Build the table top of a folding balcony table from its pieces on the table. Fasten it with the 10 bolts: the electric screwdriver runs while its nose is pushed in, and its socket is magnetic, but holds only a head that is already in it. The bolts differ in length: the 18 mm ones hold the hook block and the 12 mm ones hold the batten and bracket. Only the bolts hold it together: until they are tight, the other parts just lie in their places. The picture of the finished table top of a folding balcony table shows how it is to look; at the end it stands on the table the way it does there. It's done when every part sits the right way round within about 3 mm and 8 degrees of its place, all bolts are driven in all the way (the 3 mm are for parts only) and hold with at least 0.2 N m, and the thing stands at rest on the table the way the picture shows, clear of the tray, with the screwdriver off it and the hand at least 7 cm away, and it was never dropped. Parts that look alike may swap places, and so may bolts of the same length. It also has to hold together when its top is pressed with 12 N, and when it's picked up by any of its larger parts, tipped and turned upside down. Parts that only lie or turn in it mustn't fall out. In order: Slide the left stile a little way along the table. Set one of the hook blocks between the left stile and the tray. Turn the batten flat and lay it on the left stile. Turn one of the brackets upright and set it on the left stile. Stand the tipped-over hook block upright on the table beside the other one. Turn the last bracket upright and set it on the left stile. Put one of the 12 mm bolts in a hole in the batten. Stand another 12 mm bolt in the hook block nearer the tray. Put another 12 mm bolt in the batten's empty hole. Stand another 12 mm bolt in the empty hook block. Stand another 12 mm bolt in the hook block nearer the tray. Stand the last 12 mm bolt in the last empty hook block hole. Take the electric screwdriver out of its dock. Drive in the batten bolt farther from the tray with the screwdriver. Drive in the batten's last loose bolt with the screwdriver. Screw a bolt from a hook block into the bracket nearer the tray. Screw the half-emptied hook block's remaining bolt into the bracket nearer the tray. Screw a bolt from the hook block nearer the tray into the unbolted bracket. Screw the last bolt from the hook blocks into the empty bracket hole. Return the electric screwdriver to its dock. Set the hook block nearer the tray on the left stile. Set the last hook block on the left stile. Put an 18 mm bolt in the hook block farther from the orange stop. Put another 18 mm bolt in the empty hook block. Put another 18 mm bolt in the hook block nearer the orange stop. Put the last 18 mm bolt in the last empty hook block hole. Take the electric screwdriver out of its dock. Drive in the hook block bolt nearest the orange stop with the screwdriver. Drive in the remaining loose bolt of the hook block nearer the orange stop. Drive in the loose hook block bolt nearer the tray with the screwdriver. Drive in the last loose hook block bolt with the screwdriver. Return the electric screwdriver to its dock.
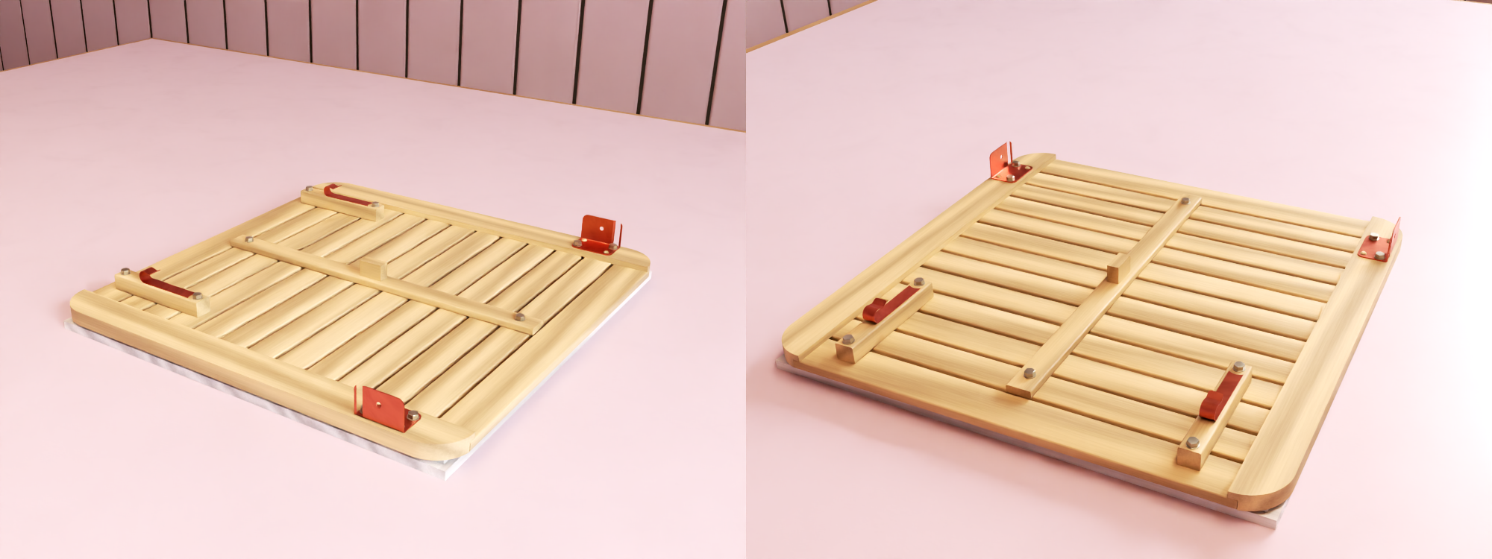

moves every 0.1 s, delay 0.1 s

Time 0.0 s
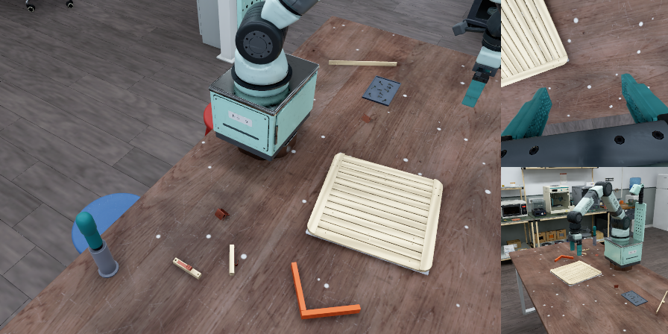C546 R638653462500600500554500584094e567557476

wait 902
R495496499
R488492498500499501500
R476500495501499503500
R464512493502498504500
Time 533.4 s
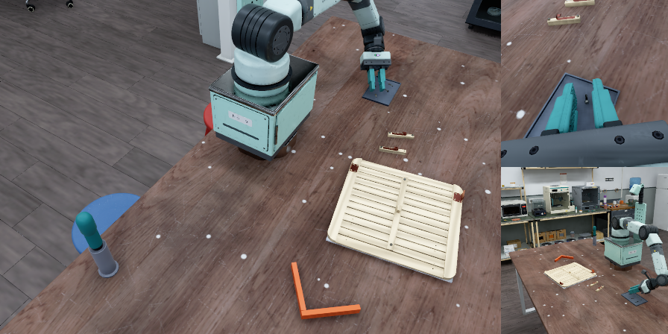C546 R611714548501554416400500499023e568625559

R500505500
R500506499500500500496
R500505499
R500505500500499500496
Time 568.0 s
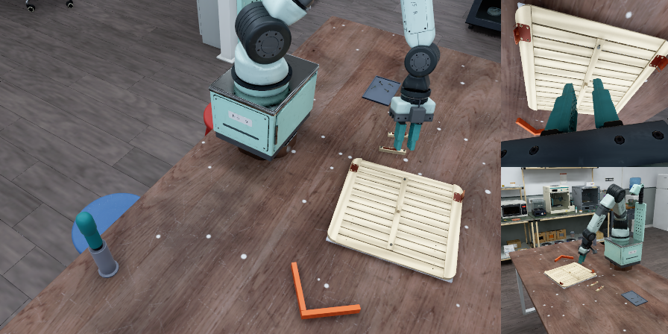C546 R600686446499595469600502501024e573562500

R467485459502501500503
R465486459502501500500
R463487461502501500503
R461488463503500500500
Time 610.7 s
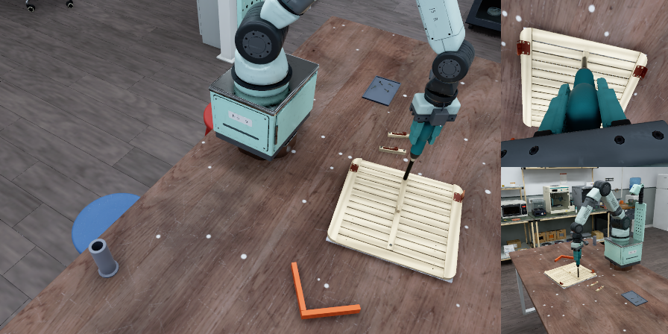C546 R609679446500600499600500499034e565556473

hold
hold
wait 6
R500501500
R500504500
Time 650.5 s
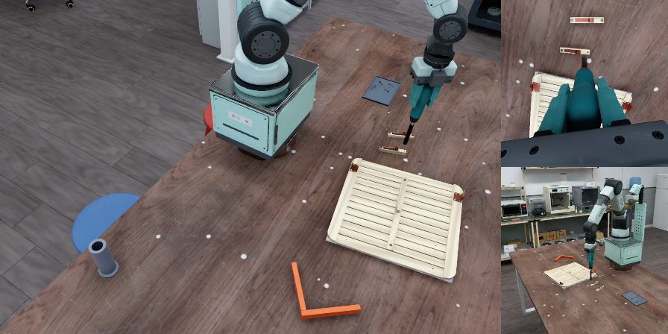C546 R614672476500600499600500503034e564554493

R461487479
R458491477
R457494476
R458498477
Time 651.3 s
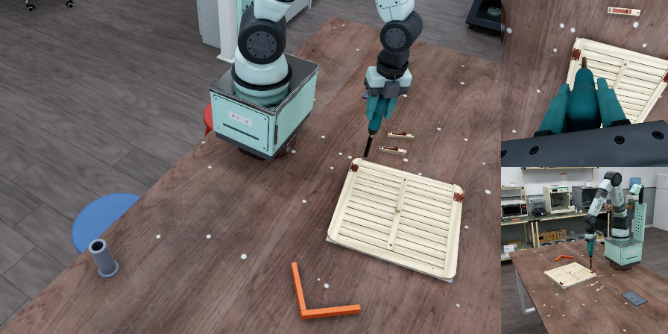C546 R580669458500600499600500503034e543542483

R490514495
R496512498
hold
hold
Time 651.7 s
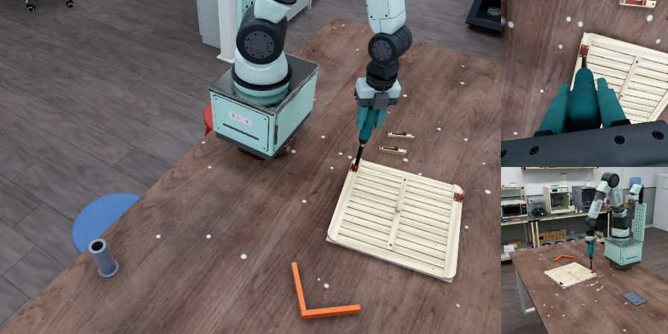C546 R576674456500600499600500503034e546544480

hold
hold
hold
hold
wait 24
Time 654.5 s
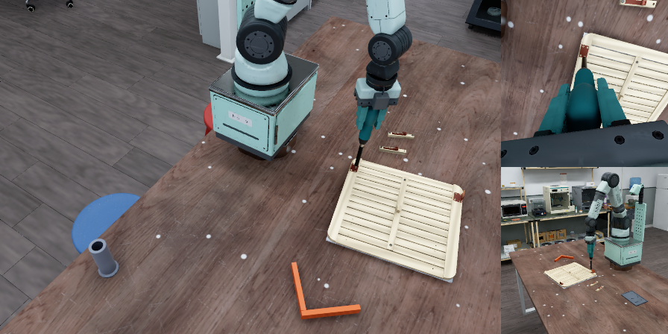C546 R576674456500600499600500503034e546544480

hold
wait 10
R501501499
R501502499
R500503499
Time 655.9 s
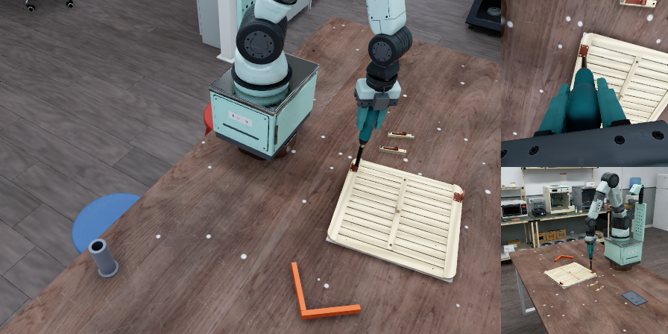C546 R576675456500600499600500503034e546544480

R500504500
R500504500
R500503500
R500503500
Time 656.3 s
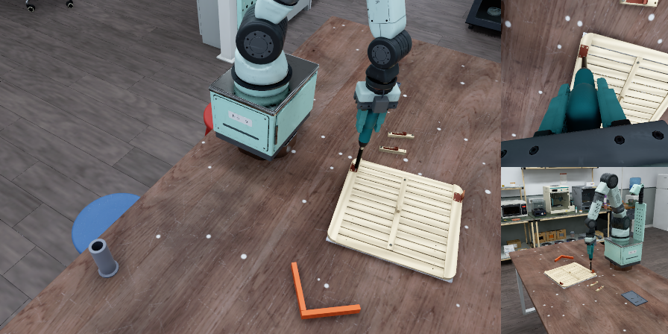C546 R576677455500600499600500503034e548545479

R500503500
R500504500
R500504500
R499504500
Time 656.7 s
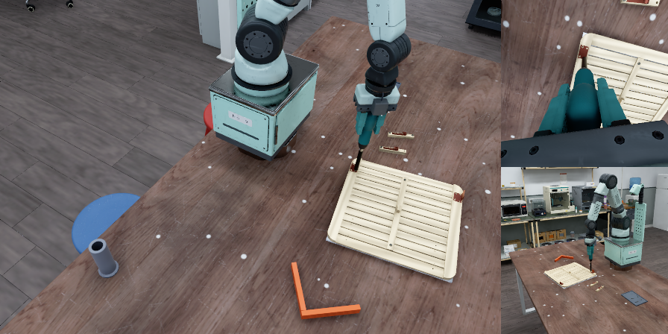C546 R576679455500600499600500503034e550546478

R500503500
R500499500
hold
hold
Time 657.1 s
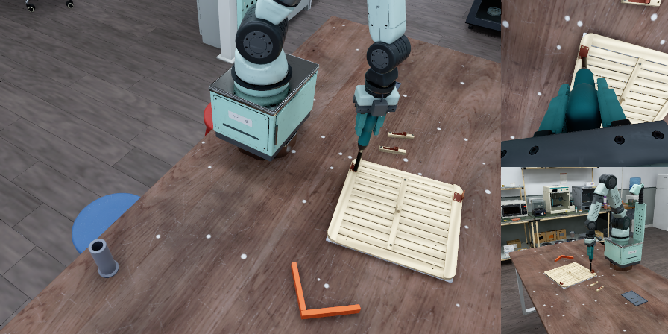C546 R576679455500600499600500503034e550546477

hold
hold
hold
hold
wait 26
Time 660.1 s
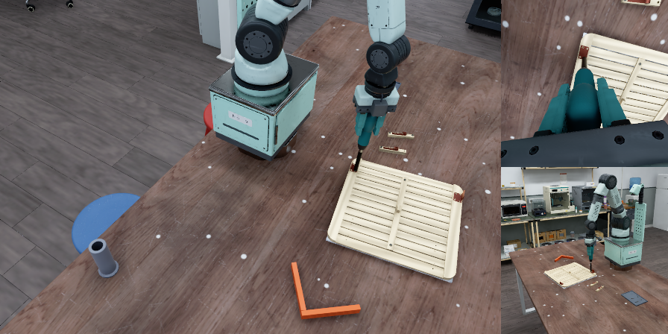C546 R576679455500600499600500503034e550546477

hold
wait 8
R500501500
R500504500
R500506500
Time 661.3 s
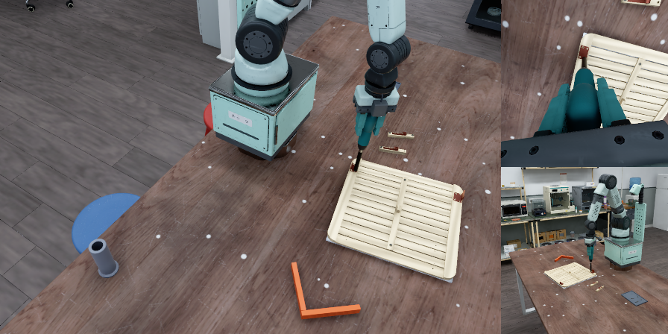C546 R576679455500600500600500503034e550546477

R500505500
hold
hold
hold
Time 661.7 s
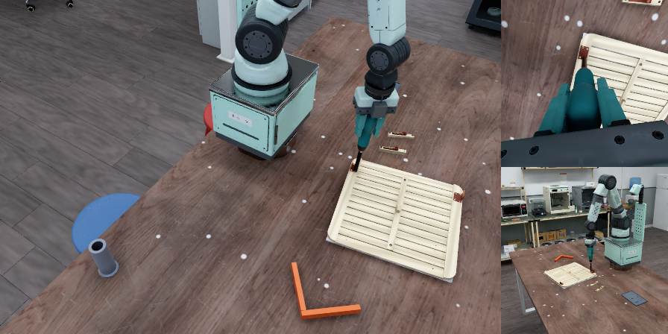C546 R576680455499600500600501503034e551547477

hold
R500504500
hold
hold
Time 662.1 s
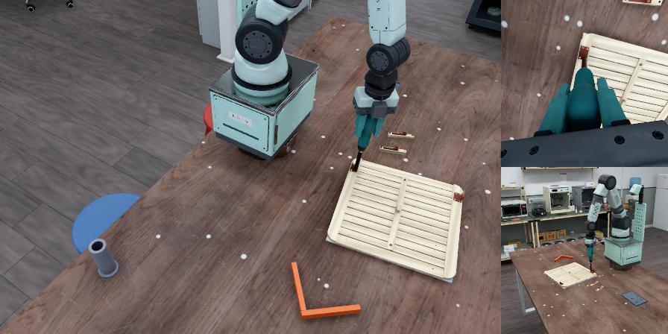C546 R576680455499600500600501503034e552547477

hold
hold
hold
R500504500
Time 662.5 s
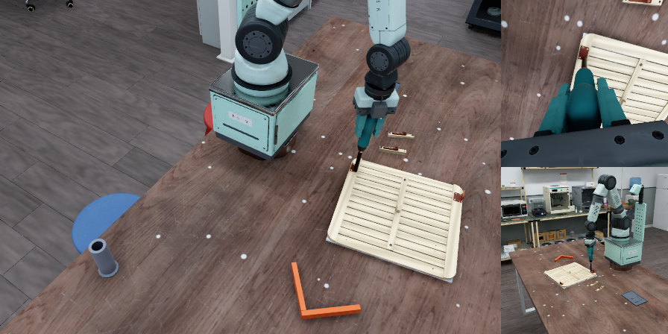C546 R576680455499600500600501503034e552547477

hold
hold
hold
hold
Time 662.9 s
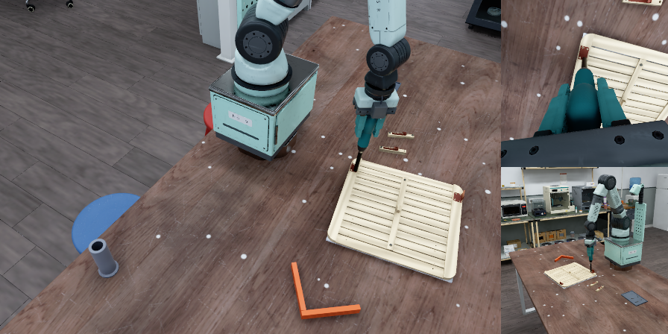C546 R576681455499600500600501503034e552547477

hold
R500504500
hold
hold
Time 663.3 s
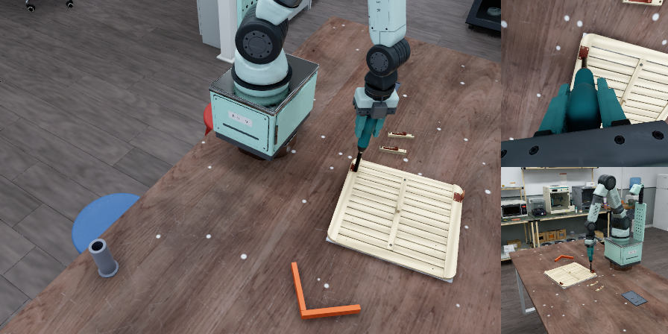C546 R576681455499600500600501503034e552547476

hold
hold
R500504500
hold
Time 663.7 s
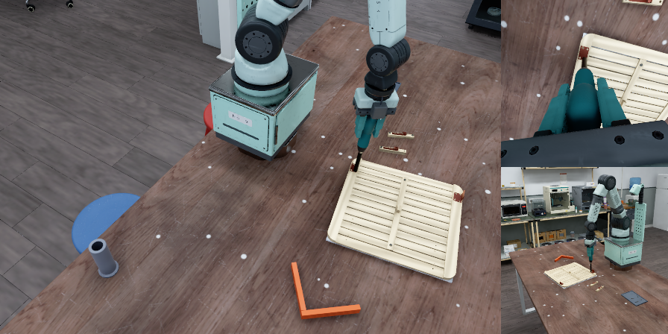C546 R576681455499600500600501503034e552547476

hold
hold
hold
R500504500
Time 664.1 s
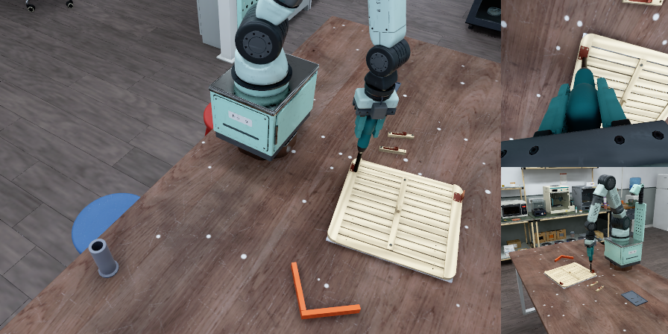C546 R576681455499600500600501503034e552547476

hold
hold
hold
hold
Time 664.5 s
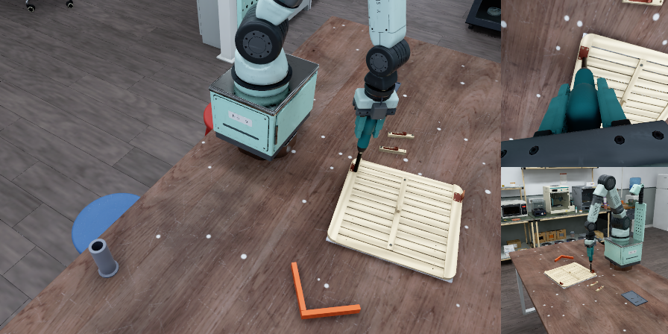C546 R576681455499600500600501503034e552547476

R500504500
hold
hold
hold
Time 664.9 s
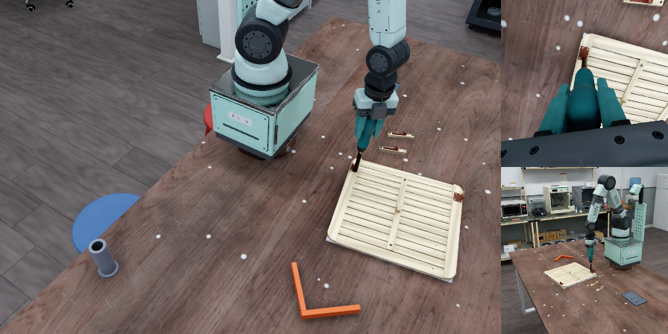C546 R576681455499600500600501503034e552547476

hold
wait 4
R500501500500499500500
R500496500500498500500
R500493501500497500500
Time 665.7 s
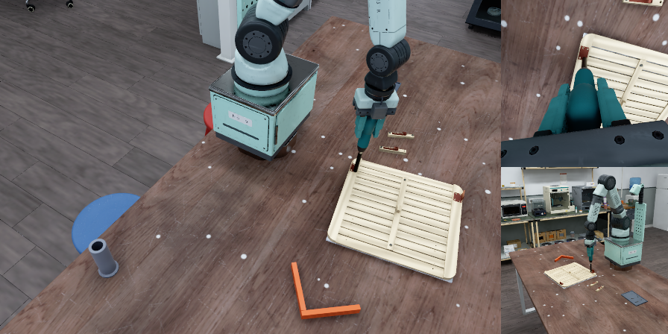C546 R576681455499600500600501504034e552547476

R499492501
R500492500500499500500
hold
hold
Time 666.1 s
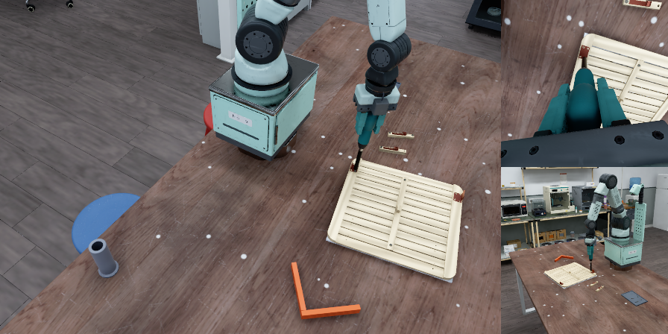C546 R576678455499600500600501507034e549546478

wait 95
R500493500
R501484501
R509480509
R519481520
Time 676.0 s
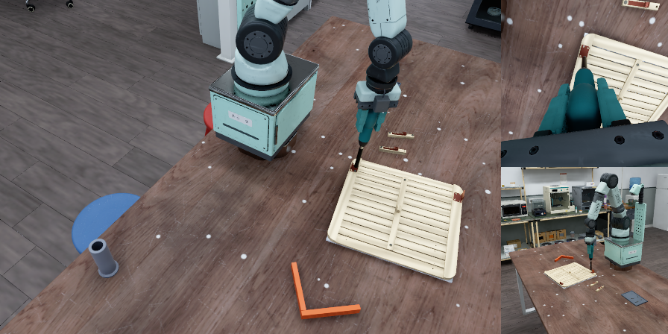C546 R577675456499600500600501507034e547544479

R527487529499500499500
R532495535
R533503536
R533507535
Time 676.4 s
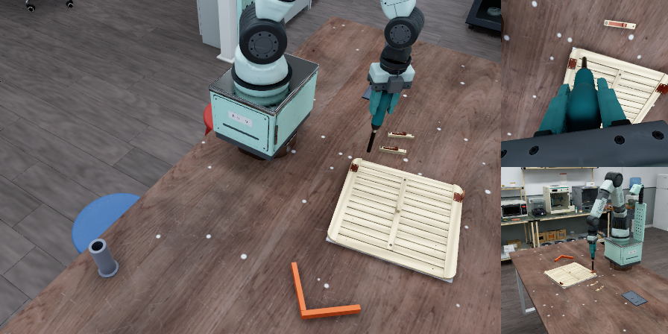C546 R587670467500600499600500507034e546543487

R527511529
R522515524
R514516516
R507515508
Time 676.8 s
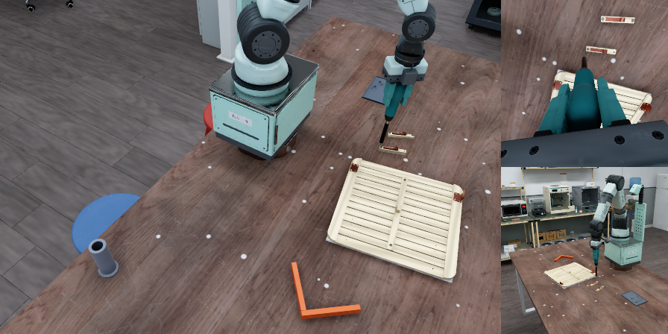C546 R600675480500600499600500507034e556548494

R502511502
hold
hold
hold
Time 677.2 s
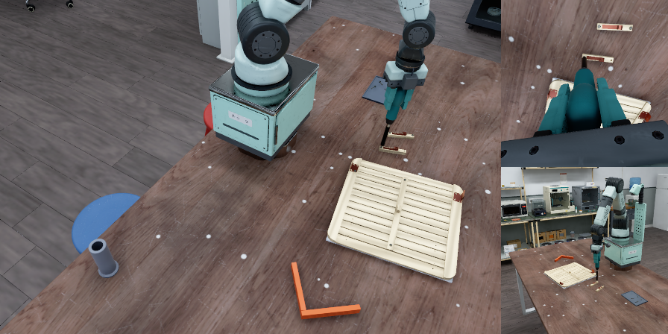C546 R601680482500600499600500507034e560551495

hold
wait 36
R500501500
R500503501
R500504501
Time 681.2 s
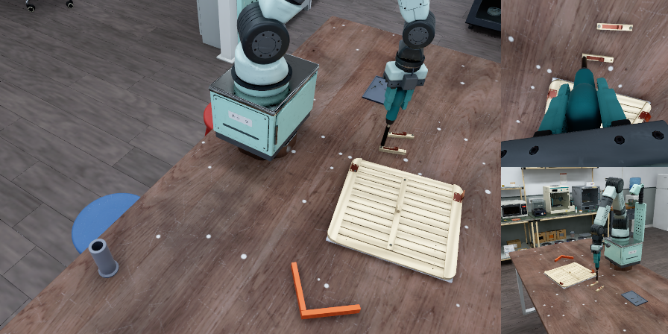C546 R601680482500600499600500507034e560551495

R500503500
R500503500
R500502500
R500501500
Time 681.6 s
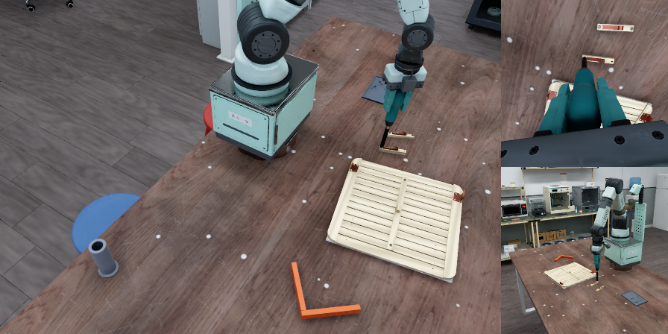C546 R601682482500600499600500507034e562552494

R500501500
R500502500
R500503500
hold
R499503500
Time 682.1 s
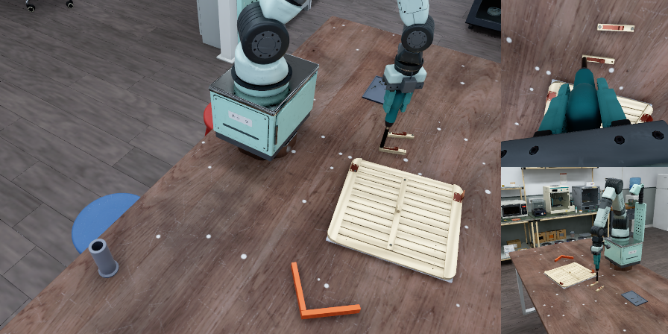C546 R601682482500600499600500507034e562553494

R499503500
R499504500
hold
R500504500
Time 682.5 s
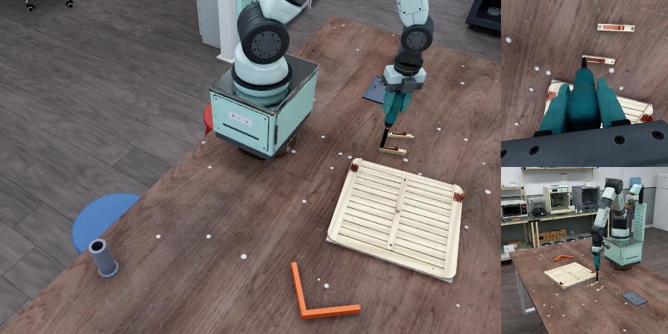C546 R601683482500600499600500507034e562553494

hold
R499504500
R499501501
R499496501
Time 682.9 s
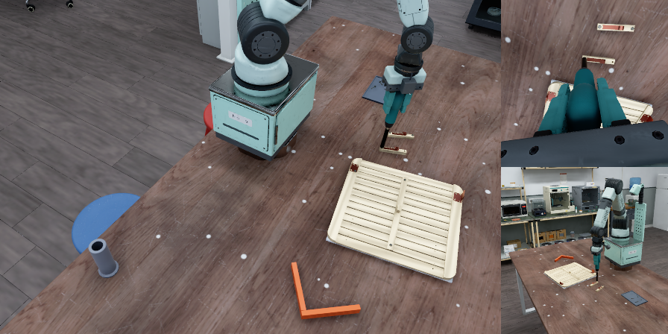C546 R601683482500600499600500507034e563553494

R500491500
R500488500
R500488500
R500493500
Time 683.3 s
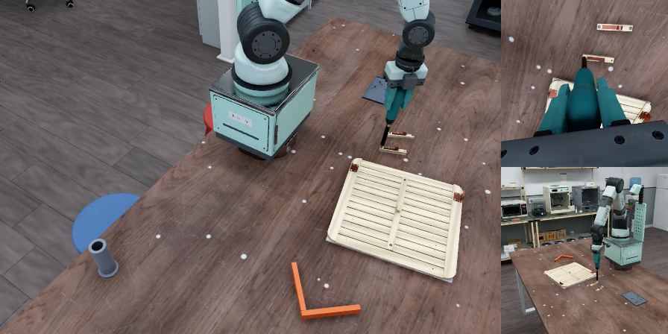C546 R601679482500600499600500507034e560551495

hold
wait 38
R500503500
R500508500
R500508500
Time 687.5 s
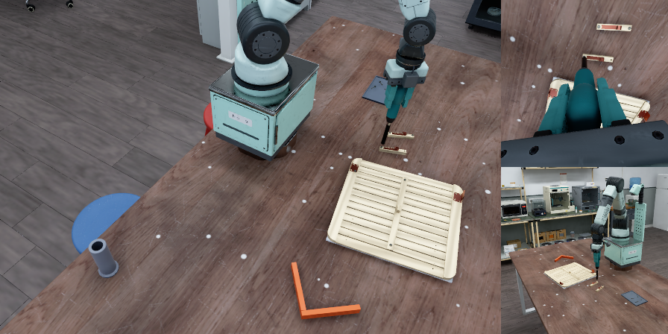C546 R601679482500600499600500507034e559551495

R500505500
R500503500
hold
R500500500
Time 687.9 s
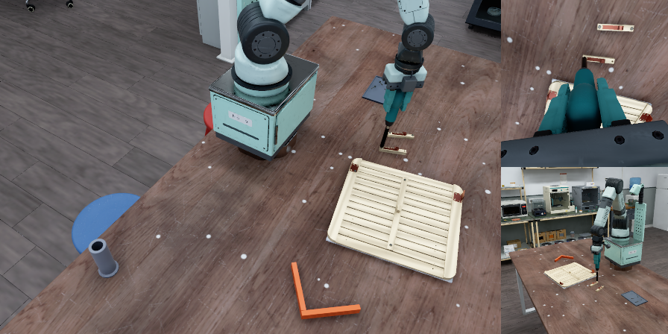C546 R601682482500600499600500507034e562552495

R500500500
hold
R501500499
hold
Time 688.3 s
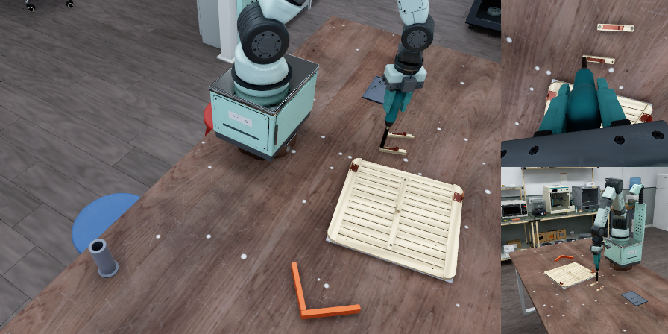C546 R601682482500600499600500507034e562553494

hold
R500502500
hold
R500503500
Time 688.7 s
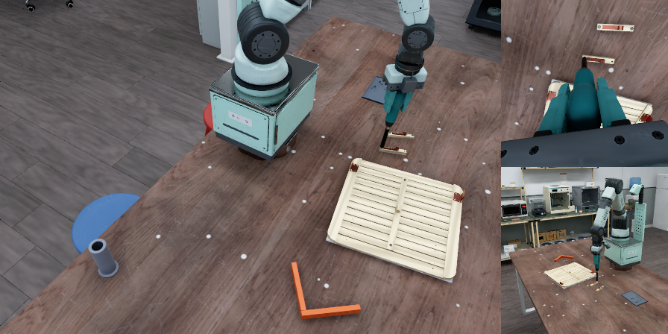C546 R602682482500600499600500507034e562553494

hold
R500503500
R499503500
R499503500
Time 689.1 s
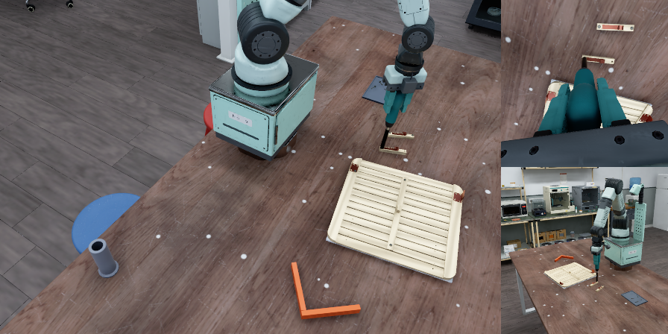C546 R602682482500600499600500507034e563553494

R500503500
R500503500
R499504500
R499500500499500500500
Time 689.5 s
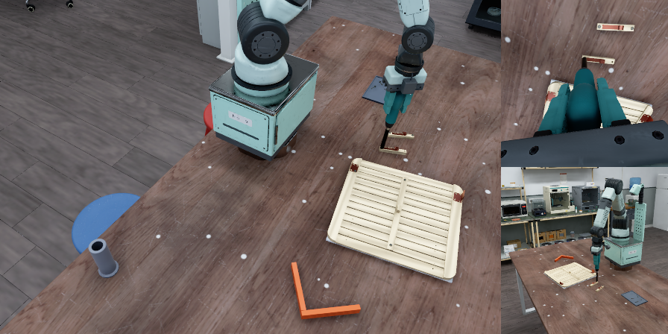C546 R602683482500600499600500507034e563553494

R500494500
R500489500500500500500
R500486500
R500489500
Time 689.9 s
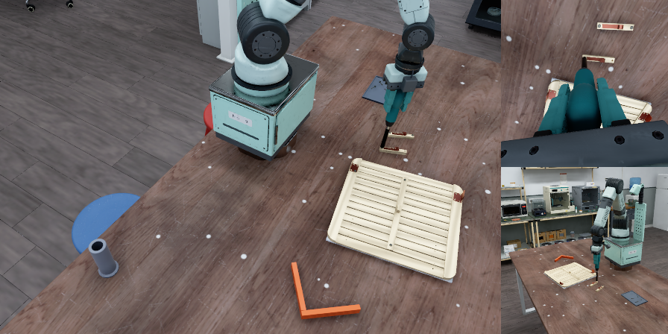C546 R602681482500600498600500507034e561552495

R500494500
hold
hold
hold
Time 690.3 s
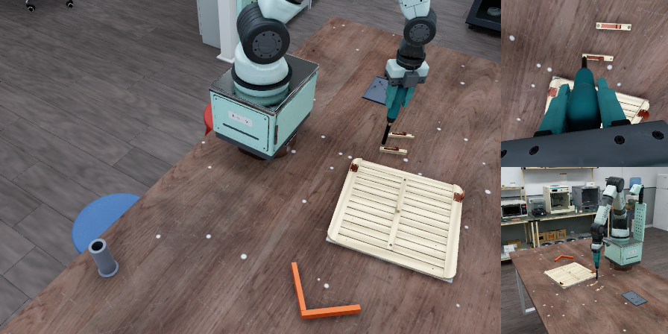C546 R602678482500600498600500507034e559550495

hold
hold
hold
hold
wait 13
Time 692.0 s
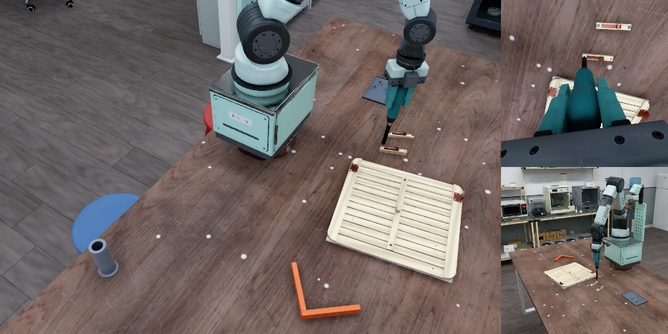C546 R602678482500600498600500507034e559550495

hold
hold
hold
hold
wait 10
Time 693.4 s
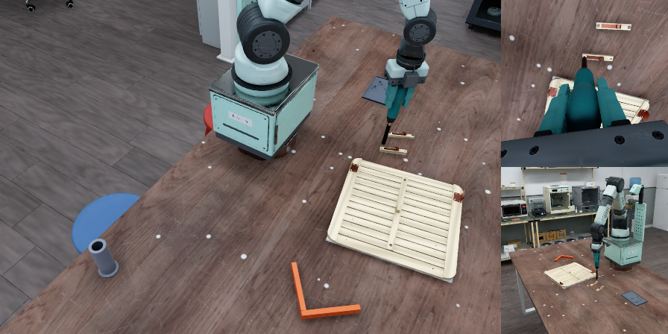C546 R602678482500600498600500507034e559550495

hold
hold
hold
hold
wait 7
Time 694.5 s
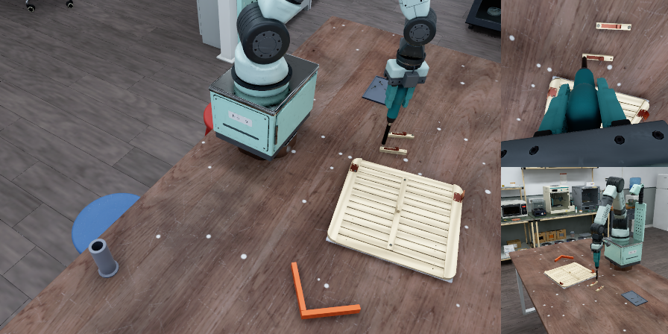C546 R602678482500600498600500507034e559550495

hold
hold
hold
hold
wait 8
